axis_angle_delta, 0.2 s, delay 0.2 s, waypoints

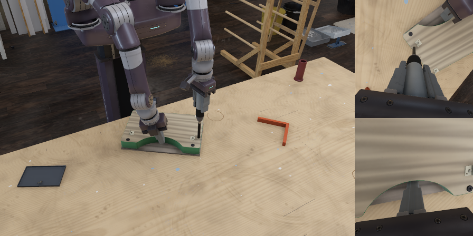R 457 -54 44, -2 31 -95, 48 84 26, 0. L 519 80 200, -2 2 -100, -99 -16 2, 32. Base. Camera 1332 -429 899, -70 36 -62, 46 89 -1

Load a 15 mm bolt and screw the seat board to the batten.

right position: 0.0 -0.1 0.0; rotation: 0.87 0.36 -0.33 0.5; gripper: 0.1
left position: -0.1 0.0 0.1; rotation: 0.00 -0.02 1.00 37.6; gripper: 2.2
base: 0.1 0.1 0.0
